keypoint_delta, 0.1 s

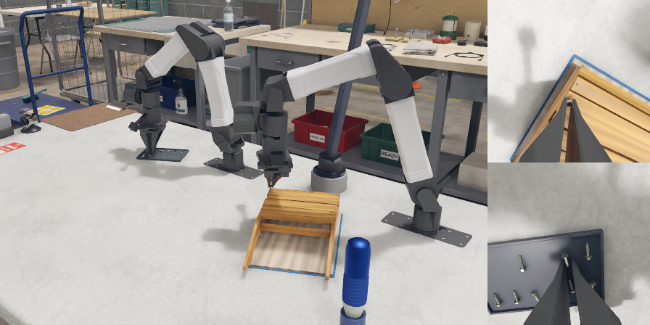R -312 603 1562, -1 100 0, -99 -1 13, 9. L 57 532 1155, -2 100 0, 100 2 9, 6. Camera 618, -1 38 92, 100 2 0

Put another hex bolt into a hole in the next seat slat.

R500500500500500500500500500 L499504500498500500507501501
